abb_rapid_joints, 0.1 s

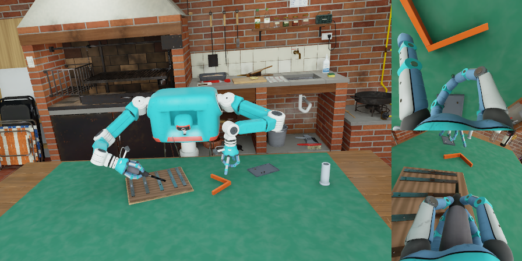R joints 54 42 -37 68 120 -79 43, 535 -154 873, -14 87 -47, 88 -10 -45, 22, tips 0 -17 123, 16 0 123, 0 19 122, -19 0 123. L joints 49 66 -46 122 -101 93 -42, 389 284 826, 1 -4 -100, -23 -97 4, 0, tips 0 5 111, 91 0 113, 0 -6 111, -88 0 116. Torso joints 365. Base. Camera 1813 335 1543, -93 -14 -33, -13 99 -7
T_ROB_R: MoveAbsJ [53.6,41.8,-36.6,67.8,119.6,-79.4,42.9], vmax, fine, tool0;
T_ROB_R: g_MoveTo 22.4;
T_ROB_R: Set_thumb [0.0,-16.9,122.6];
T_ROB_R: Set_index [16.4,0.0,122.6];
T_ROB_R: Set_middle [0.0,19.0,122.3];
T_ROB_R: Set_ring [-18.7,0.0,122.9];
T_ROB_L: MoveAbsJ [49.0,66.3,-46.1,122.1,-100.9,92.8,-41.8], vmax, fine, tool0;
T_ROB_L: g_MoveTo 0.0;
T_ROB_L: Set_thumb [0.0,5.1,110.5];
T_ROB_L: Set_index [90.7,0.0,113.4];
T_ROB_L: Set_middle [0.0,-6.3,110.7];
T_ROB_L: Set_ring [-87.6,0.0,115.7];
Set_torso [365.1];
Set_base [0.0,0.0,0.0];

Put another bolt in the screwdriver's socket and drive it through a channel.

T_ROB_R: MoveAbsJ [53.7,35.5,-36.2,59.1,120.4,-79.4,36.4], vmax, fine, tool0;
T_ROB_R: g_MoveTo 7.6;
T_ROB_R: Set_thumb [1.0,5.1,109.6];
T_ROB_R: Set_index [-14.6,-3.0,100.6];
T_ROB_R: Set_middle [6.0,-8.2,105.9];
T_ROB_R: Set_ring [8.4,-3.0,106.6];
T_ROB_L: MoveAbsJ [55.0,57.8,-49.7,117.1,-102.5,94.6,-50.1], vmax, fine, tool0;
T_ROB_L: Set_thumb [0.0,4.0,109.8];
T_ROB_L: Set_index [90.0,0.0,113.4];
T_ROB_L: Set_middle [0.0,-3.5,109.0];
T_ROB_L: Set_ring [-90.7,0.0,113.0];
Set_base [-0.2,0.1,0.0];
